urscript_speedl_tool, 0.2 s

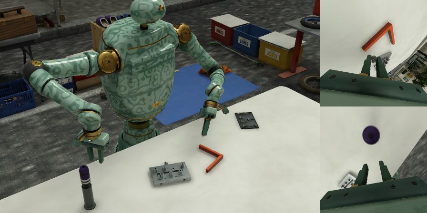R -262 938 1098, 0 100 0, -94 0 34, 32. L 200 1048 1408, -26 74 -62, 10 -62 -78, 15. Base. Camera 1132, -1 54 84, 100 1 0

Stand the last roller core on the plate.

speedl(in_tool([0.000, 0.000, 0.000, 0.00, 0.00, 0.00]), a=5) # right
rq_move(181) # right
speedl(in_tool([-0.095, 0.089, 0.105, -0.13, 0.20, 1.35]), a=5) # left
rq_move(255) # left
set_base([0.000, 0.000, 0.00])
